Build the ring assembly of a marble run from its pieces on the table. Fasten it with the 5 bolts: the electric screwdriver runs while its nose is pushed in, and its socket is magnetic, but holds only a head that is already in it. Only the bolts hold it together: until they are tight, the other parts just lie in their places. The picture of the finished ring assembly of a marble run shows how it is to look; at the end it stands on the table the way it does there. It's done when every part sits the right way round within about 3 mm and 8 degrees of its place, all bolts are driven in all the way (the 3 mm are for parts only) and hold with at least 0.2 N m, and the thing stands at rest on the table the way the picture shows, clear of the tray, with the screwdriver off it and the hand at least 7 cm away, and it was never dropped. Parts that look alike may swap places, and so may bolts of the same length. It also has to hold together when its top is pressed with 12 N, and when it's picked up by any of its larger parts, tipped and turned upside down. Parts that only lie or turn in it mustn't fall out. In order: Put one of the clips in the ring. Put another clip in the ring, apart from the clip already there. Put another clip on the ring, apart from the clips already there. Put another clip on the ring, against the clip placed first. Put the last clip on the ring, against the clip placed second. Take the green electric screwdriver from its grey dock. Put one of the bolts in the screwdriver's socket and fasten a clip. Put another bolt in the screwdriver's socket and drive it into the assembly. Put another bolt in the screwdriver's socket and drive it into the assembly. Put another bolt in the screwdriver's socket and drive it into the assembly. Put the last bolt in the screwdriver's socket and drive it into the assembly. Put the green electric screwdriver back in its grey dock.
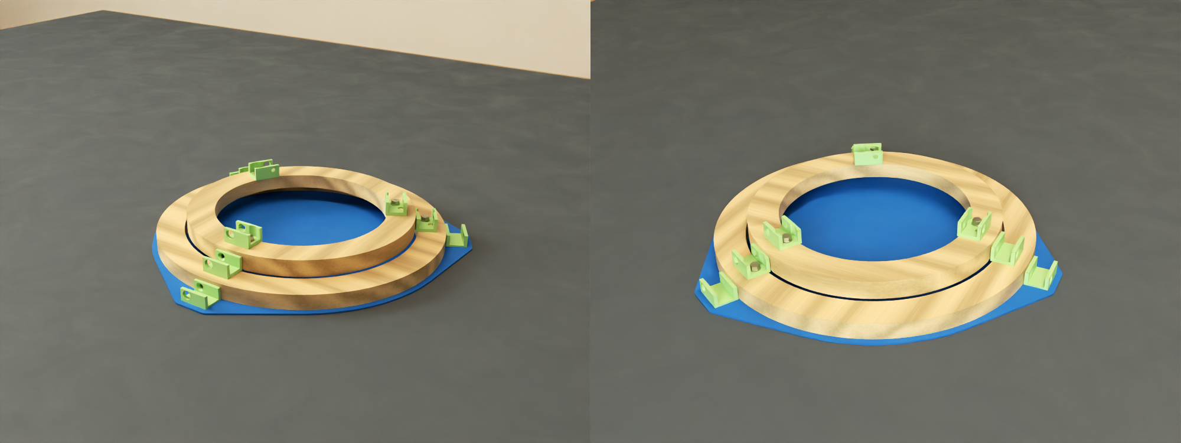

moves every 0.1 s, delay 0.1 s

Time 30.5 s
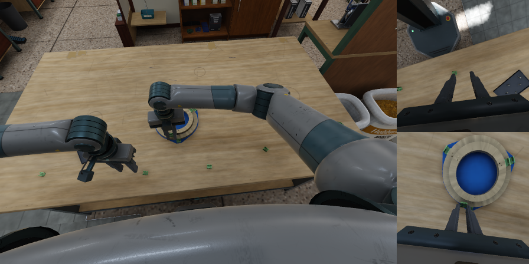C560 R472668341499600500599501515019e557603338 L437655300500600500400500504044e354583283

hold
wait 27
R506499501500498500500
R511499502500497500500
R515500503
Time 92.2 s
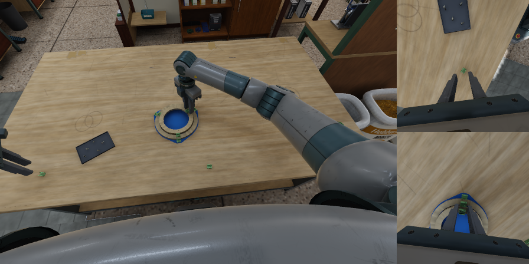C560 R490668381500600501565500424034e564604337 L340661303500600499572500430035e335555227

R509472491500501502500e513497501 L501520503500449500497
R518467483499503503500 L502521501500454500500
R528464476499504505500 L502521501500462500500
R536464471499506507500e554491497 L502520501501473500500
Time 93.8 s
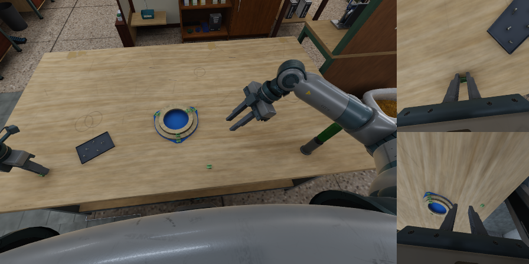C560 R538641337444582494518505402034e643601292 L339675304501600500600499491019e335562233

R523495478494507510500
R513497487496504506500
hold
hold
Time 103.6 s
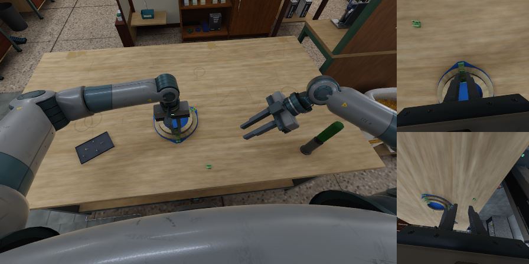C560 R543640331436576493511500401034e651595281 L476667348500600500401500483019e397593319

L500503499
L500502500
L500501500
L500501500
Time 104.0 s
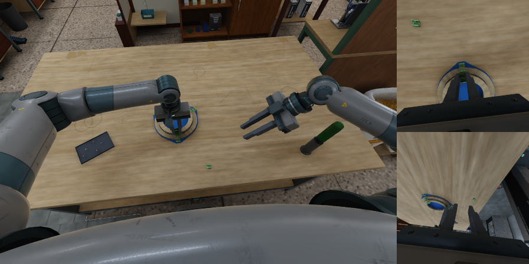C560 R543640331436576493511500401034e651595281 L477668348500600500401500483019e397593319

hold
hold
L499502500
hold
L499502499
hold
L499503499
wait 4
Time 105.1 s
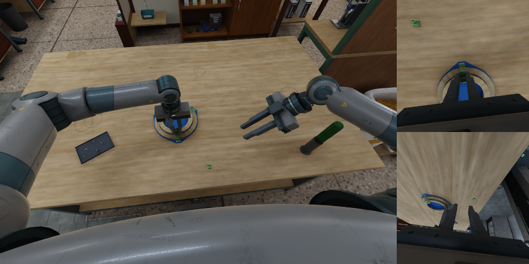C560 R543640331436576493511500401034e651595281 L477668349500600500401500483019e397593319

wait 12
L499502499
L499501499
L499499499
L499498499
hold
hold
hold
hold
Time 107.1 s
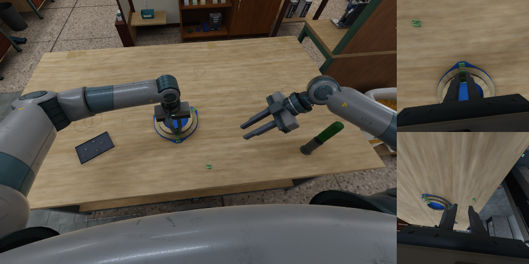C560 R543640331436576493511500401034e651595281 L477668348500600500401500483019e397593319

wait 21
L499499500
hold
hold
L499499500
hold
L499500499
L499501499
L499502499
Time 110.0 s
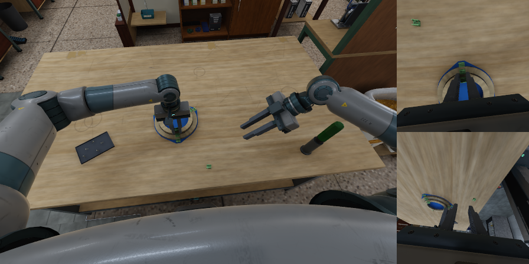C560 R543640331436576493511500401034e651595281 L476668349500600500401500483019e397593319

hold
L500501500
hold
L499501500
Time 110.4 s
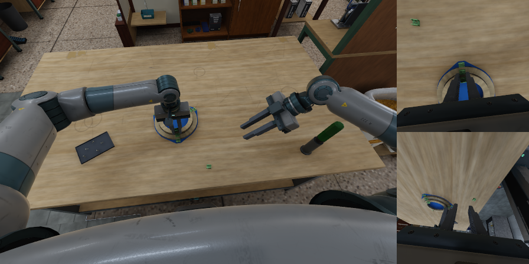C560 R543640331436576493511500401034e651595281 L476669349500600500401500483019e397593319

L499501499
L499502499
hold
hold
hold
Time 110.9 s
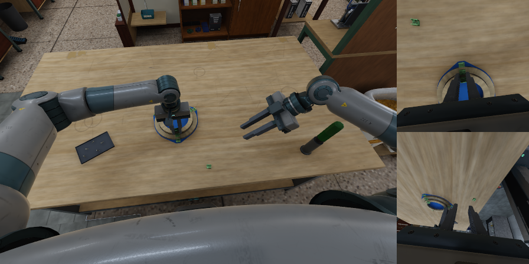C560 R543640331436576493511500401034e651595281 L476669349500600500401500483019e397593319

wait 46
R499499499500500500510 L499502500500500500515
R496499499501499499500 L499502499500500500509
R493500498503497498500
R485499495507492496500 L500498499
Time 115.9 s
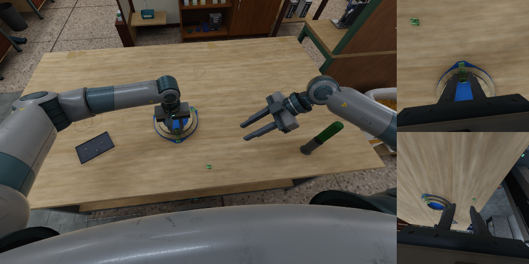C560 R543640331436577493512501401044e650595281 L476670349500600500401500483028e397593319

R476498491510488493500 L500496499
R465497488514482490500 L499493499
R455496487517477487500 L498490499500500500506
R448496486519472485500 L494486499
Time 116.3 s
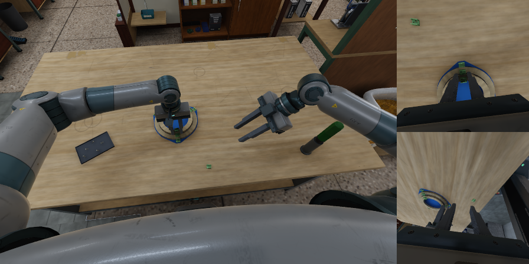C560 R533639328445584494531513406044e641602291 L476668349500600500401500483034e397593319

R445497485519469484500 L488484499500499500500
R448501483518467483500 L477483498500497500500
R454506482517466483500 L465484497500495500500
R465516479515465483500e432506548 L452487497500494500500
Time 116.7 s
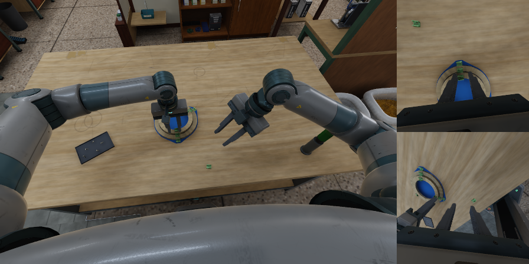C560 R518640324461592495561522424044e617610313 L472664348500600500402500481034e392589317

R476527476513464483500e445496539 L442490496500493500500
R488539473511464483500e460488533 L435495496500492500500
R499547470509465483500e468490525 L432498496500491500500
R505547471506468484500 L431500495499491500500
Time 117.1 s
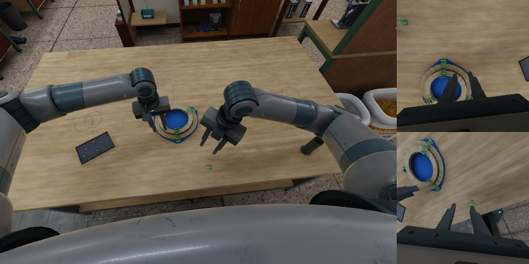C560 R510652315484599499592514463044e601608325 L451661347500600500404500472034e376586308

R507541474504473486500e476495514 L432500495499491500500
R506531481502479490500e481493513 L432500493500491501500
R505520487501486493500 L433500493500491501500
R504511492500491496500 L433499491500491501500
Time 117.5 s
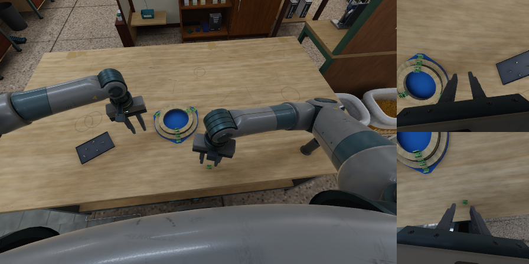C560 R512664308498600500599502489044e594607329 L428661346500600500407500462034e361582295

R502504495500496498500 L433497490500491500500
L433496491500491500500
L433496493500491501500
L433497496500491501500
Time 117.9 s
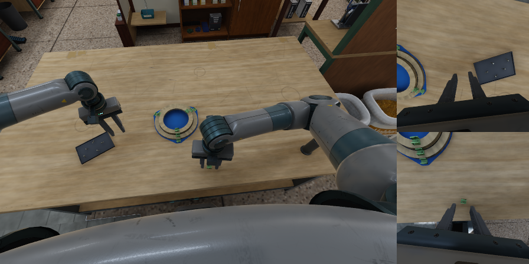C560 R512665307500600500600500493044e593607330 L406661343500600499412500453034e351577281

L433497498500491501500
L440497498500492500500
L449497497500493500500
L462498496
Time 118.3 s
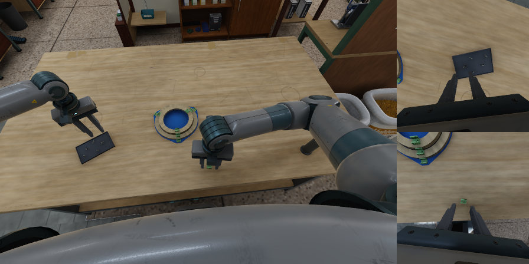C560 R512665307500600500600500493044e593607330 L387660343500600499416500445034e345573270

L474499497500497501500
L486500498
hold
hold
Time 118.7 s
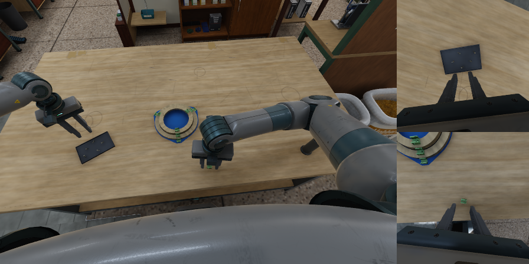C560 R512665307500600500600500493044e593607330 L378660342500600499418499443034e343572268

hold
hold
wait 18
R501500500500500500497
R502503500
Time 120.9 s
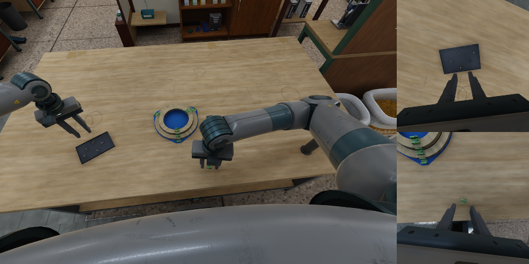C560 R512665307500600500600500493041e593607330 L378660342500600499418499443034e343572268

R502507500
R502514500500500500497
R502520500
R502522500501500501497
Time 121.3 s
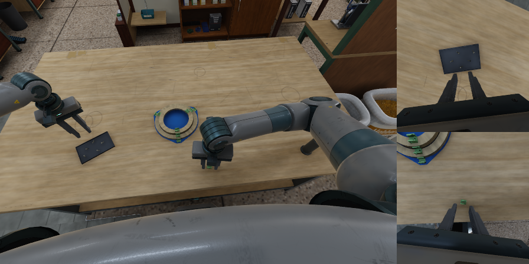C560 R513669307500600500600500493038e594609328 L378660342500600499418499443034e343572268

R502520500
R501514500501500501497
R501509499
hold
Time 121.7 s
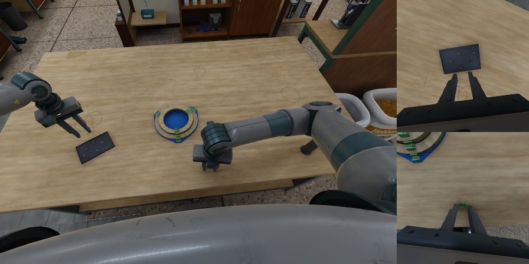C560 R513674308500600500600500493032e596611326 L378660342500600499418499443034e343572268

R501502499500500500500
hold
R501500499500500500497
R500499499
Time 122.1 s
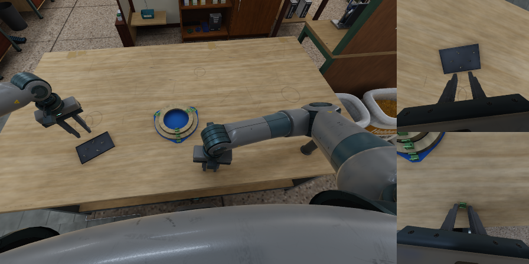C560 R513675307500600500600500493029e596611326 L378660342500600499418499443034e343572268

R500499499500500500497
hold
R501499500500500500497
hold
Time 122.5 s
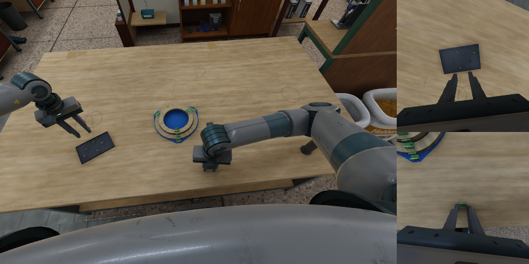C560 R513675307500600500600500493023e596611326 L378660342500600499418499443034e343572268

R501499500500500500497
hold
R501499499500500500497
hold
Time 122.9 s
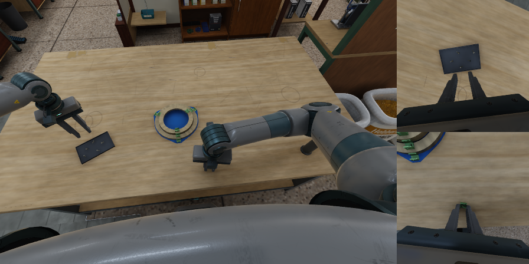C560 R513675307500600500600500493019e596611326 L378660342500600499418499443034e343572268

hold
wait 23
R501498499500500500490
R501496499500500500490
R501490499500500500490
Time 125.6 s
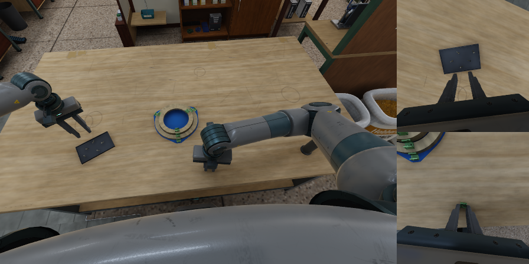C560 R513674307500600500600500493019e596611326 L378660342500600499418499443034e343572268

R501483500
R499477502500502500500
R495473507500506500500
R489474515500512500500
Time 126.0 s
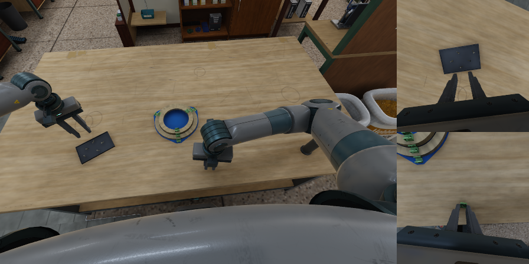C560 R512668308500600500600500491019e594608328 L378660342500600499418499443034e343572268

R483478526500519500500
R476484536500526500500e480483517
R471490545501532500500
R467495551501536500500
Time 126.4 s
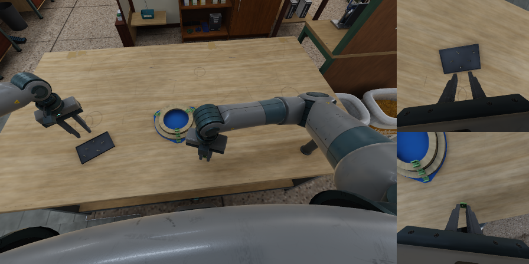C560 R505662319501600500594499465019e588604333 L378661342500600499418499443034e343572268

R464500552501539501500
R463500552501540501500
R462499551501540501500
R461498551502540501500
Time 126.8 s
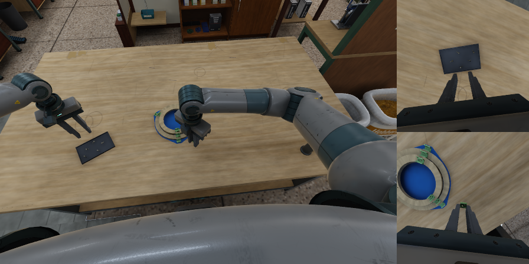C560 R493663336501600499569499427019e577605336 L378661342500600499418499443034e344572268

R459499553502540500500
R459500554502540500500
R462501554501540500500
R465502554502540501500
